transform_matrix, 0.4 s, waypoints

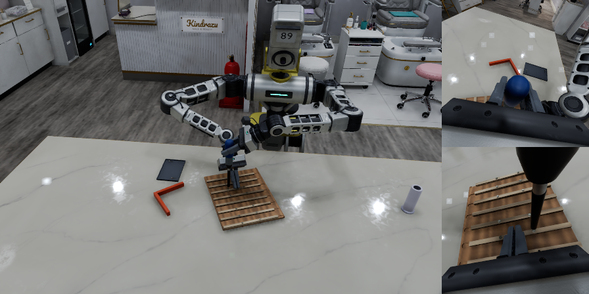R 446 -144 32, 67 30 -68, 40 -91 0, 2. L 465 -190 219, 10 -85 -52, -99 -12 0, 34. Base. Camera 1492 -57 940, -82 -12 -57, -15 99 0
right matrix: 0.623 0.404 0.670 0.446 0.275 -0.915 0.296 -0.144 0.732 -0.001 -0.681 0.032; gripper: 0.002
left matrix: 0.065 -0.993 0.102 0.465 -0.519 -0.121 -0.846 -0.190 0.852 0.002 -0.523 0.219; gripper: 0.034
base: 0.000 0.000 0.000

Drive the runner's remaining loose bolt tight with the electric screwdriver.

right matrix: 0.633 0.402 0.661 0.445 0.277 -0.916 0.292 -0.145 0.723 -0.002 -0.691 0.027; gripper: 0.006
left matrix: 0.067 -0.993 0.102 0.463 -0.519 -0.122 -0.846 -0.192 0.852 0.003 -0.523 0.213; gripper: 0.000
